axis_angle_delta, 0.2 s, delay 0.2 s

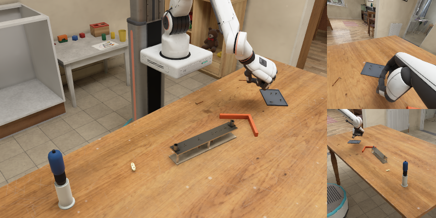R 553 30 98, -26 33 -91, 81 59 -2, 0, tips 25 57 154, 26 76 156, 9 62 97, -14 58 86, -31 57 78. Base. Camera 1100 -1087 717, -60 58 -55, 69 72 1

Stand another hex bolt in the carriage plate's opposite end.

position: 0.5 -9.7 0.1; rotation: -0.26 0.05 -0.97 11.1; thumb: 0.0 0.2 -0.1; index: 0.0 -0.1 -0.1; middle: 0.0 0.0 0.0; ring: 0.0 0.0 0.0; little: 0.1 0.0 0.0
